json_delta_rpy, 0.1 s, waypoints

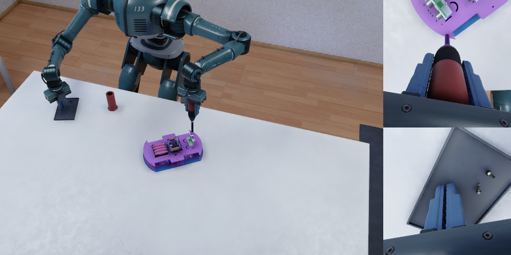R 506 -170 15, 0 0 -100, -95 33 0, 2. L 365 465 177, -1 1 -100, -9 -100 -1, 35. Base. Camera 1404 1029 1378, -59 -32 -74, -48 88 0

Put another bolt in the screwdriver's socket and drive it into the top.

{"right": {"position": {"x": -0.2, "y": -0.2, "z": -1.0}, "rotation": {"roll": 0.0, "pitch": 0.1, "yaw": -0.3}, "grip": 0.00}, "left": {"position": {"x": 0.5, "y": -0.2, "z": 0.6}, "rotation": {"roll": -0.4, "pitch": 0.1, "yaw": 0.4}, "grip": 0.00}, "base": {"forward": 0.0, "left": 0.1, "turn_left": 0.0}}
